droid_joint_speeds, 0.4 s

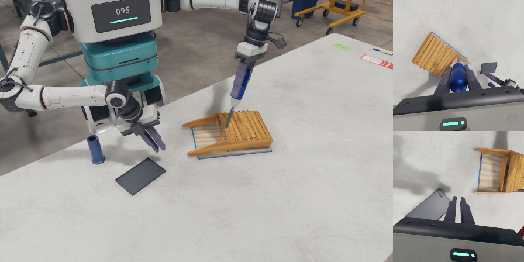R joints 64 35 -76 100 -103 69 -91, 466 -43 81, 7 40 -92, 46 80 38, 13. L joints 91 47 -78 82 -79 93 -118, 528 228 248, 0 -27 -96, 42 -87 25, 37. Torso joints 363. Base. Camera 1227 -339 809, -67 39 -63, 51 86 0

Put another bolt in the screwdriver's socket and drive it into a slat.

[0.16, -0.17, -0.25, -0.23, -0.16, 0.08, -1.23, 0.92, 0.15, -0.41, -0.18, -0.78, -0.40, 0.23, -1.15, 0.79, 0.000, 0.000, 0.000, 0.000]
